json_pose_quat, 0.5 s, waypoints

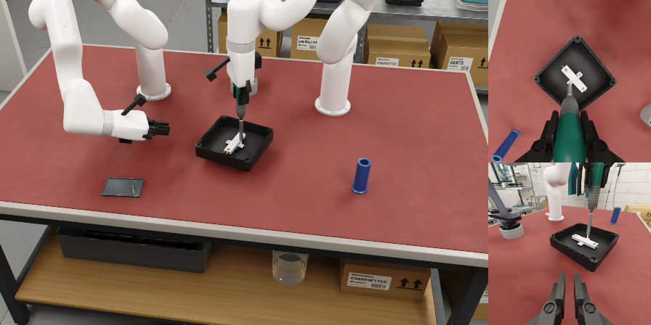R 428 -194 875, -40 86 -32, 90 43 0, 12. L 391 49 1000, 1 -1 -100, -87 -50 -1, 30. Camera 1718 254 1869, -76 -11 -64, -15 99 0
{"right": {"position": [0.428, -0.194, 0.875], "rotation": [0.494, -0.434, -0.685, -0.314], "gripper": 0.012}, "left": {"position": [0.391, 0.049, 1.000], "rotation": [0.001, 0.865, -0.501, 0.007], "gripper": 0.030}}

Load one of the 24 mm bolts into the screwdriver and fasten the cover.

{"left": {"position": [0.391, 0.050, 0.993], "rotation": [0.002, 0.866, -0.501, 0.002], "gripper": 0.000}}
